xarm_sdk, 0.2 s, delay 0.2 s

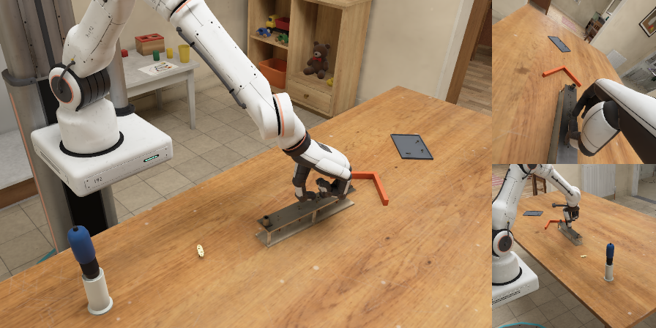R 617 309 57, 0 0 -100, 44 90 0, 0, tips 24 51 155, 26 83 157, 9 62 105, -14 57 94, -30 55 85. Base. Camera 1120 -405 717, -61 57 -55, 68 74 1
arm.set_servo_cartesian([617.4, 309.0, 57.2, 179.9, 0.0, 154.1])
arm.set_gripper_position(2)
arm.move_thumb(24.0, 50.8, 155.0)
arm.move_index(25.6, 82.6, 156.9)
arm.move_middle(9.3, 62.0, 105.4)
arm.move_ring(-14.3, 57.1, 94.0)
arm.move_little(-29.9, 55.2, 84.6)
base.move(0.0, 0.0, 0.0)

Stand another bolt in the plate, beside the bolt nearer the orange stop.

arm.set_servo_cartesian([615.5, 307.8, 45.5, 179.9, 0.0, 154.1])
arm.set_gripper_position(4)
arm.move_thumb(24.0, 51.2, 155.0)
arm.move_index(25.3, 83.3, 156.7)
arm.move_middle(9.2, 61.4, 104.8)
arm.move_ring(-14.3, 57.3, 93.5)
arm.move_little(-29.9, 55.6, 83.9)
base.move(0.0, -0.3, 0.0)
